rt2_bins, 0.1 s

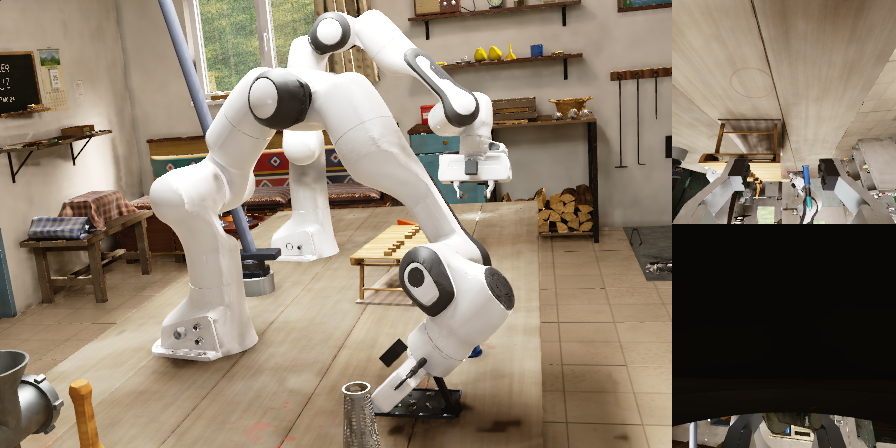R 462 -619 19, -69 16 -70, -23 -97 0, 11. L 541 336 164, -6 -42 -91, 99 -14 0, 60. Camera 720 -1784 579, -26 94 -22, 97 24 -9

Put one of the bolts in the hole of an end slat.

0 128 128 128 128 128 128 255 128 128 128 128 128 128 65
